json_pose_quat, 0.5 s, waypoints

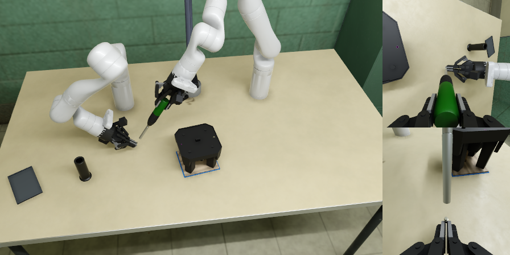R 360 -291 59, 0 71 -71, 100 0 0, 2. L 361 -143 267, -1 -51 -86, 0 -86 51, 31. Camera 1292 -143 1121, -68 7 -73, 12 99 -1
{"right": {"position": [0.360, -0.291, 0.059], "rotation": [0.271, -0.653, -0.653, -0.272], "gripper": 0.002}, "left": {"position": [0.361, -0.143, 0.267], "rotation": [0.263, 0.965, -0.001, -0.007], "gripper": 0.031}}

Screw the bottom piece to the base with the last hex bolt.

{"right": {"gripper": 0.000}, "left": {"position": [0.360, -0.152, 0.250], "rotation": [0.265, 0.964, -0.002, -0.007], "gripper": 0.000}}
